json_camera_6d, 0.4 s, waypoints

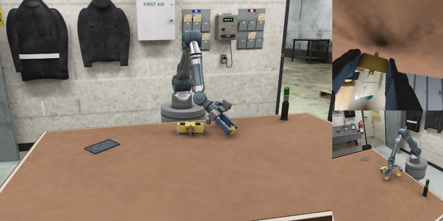R 370 95 1465, 71 65 -28, 58 -29 76, 57. Base. Camera 550, -2 -96 -28
{"arm": {"position": [0.370, 0.095, 1.465], "rotation": [-0.410, 0.702, 0.582, 0.577, -0.295, 0.762], "gripper": 0.057}, "base": [0.000, 0.000, 0.000]}

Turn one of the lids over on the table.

{"arm": {"position": [0.390, 0.100, 1.446], "rotation": [-0.411, 0.705, 0.578, 0.577, -0.289, 0.764], "gripper": 0.051}, "base": [0.000, 0.000, 0.000]}
